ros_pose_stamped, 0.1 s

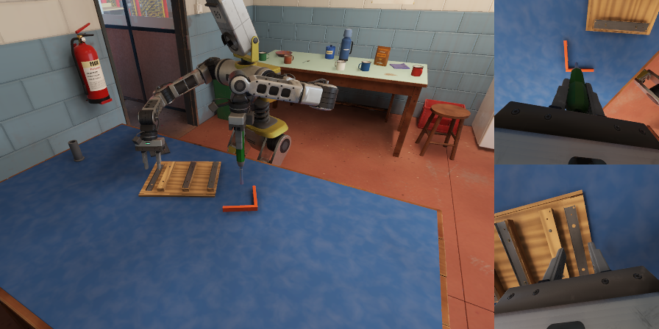R 563 -41 71, 19 18 -97, 70 -72 0, 43. L 401 339 267, 0 0 -100, -83 -56 0, 28. Base. Camera 977 959 734, -59 -60 -55, -71 70 -1
right_pose: {position: {x: 0.5627, y: -0.0407, z: 0.0712}, orientation: {x: -0.919, y: -0.373, z: -0.121, w: 0.047}}
right_gripper: {position: 0.0430}
left_pose: {position: {x: 0.4007, y: 0.3390, z: 0.2669}, orientation: {x: -0.884, y: 0.468, z: 0.001, w: 0.002}}
left_gripper: {position: 0.0277}
base: {forward: 0.0000, left: 0.0000, turn_left: 0.000}

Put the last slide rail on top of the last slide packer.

right_pose: {position: {x: 0.5628, y: -0.0417, z: 0.0552}, orientation: {x: -0.919, y: -0.373, z: -0.117, w: 0.049}}
right_gripper: {position: 0.0350}
left_pose: {position: {x: 0.4004, y: 0.3389, z: 0.2681}, orientation: {x: -0.883, y: 0.468, z: 0.000, w: 0.002}}
left_gripper: {position: 0.0000}
